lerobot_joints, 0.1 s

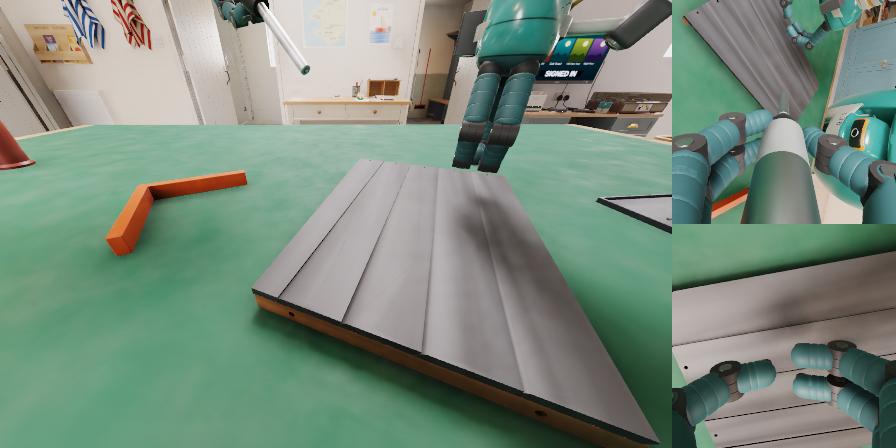R joints 129 71 -102 123 100 -69 -74, 425 -156 54, -3 2 -100, -87 50 3, 10, tips 0 -14 129, 12 13 130, -12 13 130. L joints 115 56 -67 65 -39 101 -106, 520 91 219, -52 -55 -65, -65 -24 72, 19, tips 0 20 145, 12 -16 147, -12 -17 146. Torso joints 355. Base. Camera 181 0 136, 84 -1 -54, -1 -100 0
{"right_j1.pos": 129.1, "right_j2.pos": 70.7, "right_j3.pos": -101.7, "right_j4.pos": 123.4, "right_j5.pos": 99.6, "right_j6.pos": -68.9, "right_j7.pos": -74.3, "right_grip.pos": 8, "right_thumb_x.pos": 0.0, "right_thumb_y.pos": -14.1, "right_thumb_z.pos": 129.5, "right_index_x.pos": 11.5, "right_index_y.pos": 12.7, "right_index_z.pos": 130.4, "right_middle_x.pos": -11.5, "right_middle_y.pos": 13.0, "right_middle_z.pos": 130.4, "left_j1.pos": 114.6, "left_j2.pos": 55.5, "left_j3.pos": -67.5, "left_j4.pos": 65.5, "left_j5.pos": -38.6, "left_j6.pos": 101.1, "left_j7.pos": -106.2, "left_grip.pos": 15, "left_thumb_x.pos": 0.0, "left_thumb_y.pos": 20.0, "left_thumb_z.pos": 144.7, "left_index_x.pos": 11.5, "left_index_y.pos": -16.1, "left_index_z.pos": 146.9, "left_middle_x.pos": -11.5, "left_middle_y.pos": -16.8, "left_middle_z.pos": 146.0, "t1.pos": 355.0, "forward.pos": 0.0, "left.pos": 0.0, "turn_left.pos": 0.0}

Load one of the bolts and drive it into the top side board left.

{"right_j1.pos": 129.1, "right_j2.pos": 70.7, "right_j3.pos": -101.7, "right_j4.pos": 123.5, "right_j5.pos": 99.6, "right_j6.pos": -68.9, "right_j7.pos": -74.3, "right_grip.pos": 8, "right_thumb_x.pos": 0.0, "right_thumb_y.pos": -13.7, "right_thumb_z.pos": 129.3, "right_index_x.pos": 11.5, "right_index_y.pos": 13.4, "right_index_z.pos": 131.0, "right_middle_x.pos": -11.5, "right_middle_y.pos": 13.3, "right_middle_z.pos": 130.9, "left_j1.pos": 114.7, "left_j2.pos": 55.5, "left_j3.pos": -67.5, "left_j4.pos": 65.5, "left_j5.pos": -38.6, "left_j6.pos": 101.1, "left_j7.pos": -106.2, "left_grip.pos": 4, "left_thumb_x.pos": 0.0, "left_thumb_y.pos": -7.9, "left_thumb_z.pos": 130.6, "left_index_x.pos": 11.5, "left_index_y.pos": 4.7, "left_index_z.pos": 138.5, "left_middle_x.pos": -11.5, "left_middle_y.pos": 9.1, "left_middle_z.pos": 133.0, "t1.pos": 355.1, "forward.pos": -2.7, "left.pos": -33.3, "turn_left.pos": 0.0}
